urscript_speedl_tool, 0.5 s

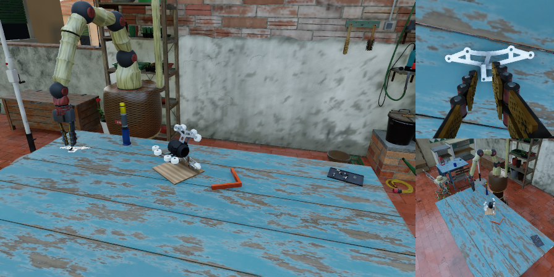R -720 614 1305, 0 100 1, 100 0 1, 24. Base. Camera 664, 1 41 91, 100 -2 0

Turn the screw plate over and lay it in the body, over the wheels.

speedl(in_tool([0.000, -0.003, 0.041, 0.00, 0.00, 0.00]), a=5)
rq_move(209)
set_base([0.000, 0.000, 0.000])
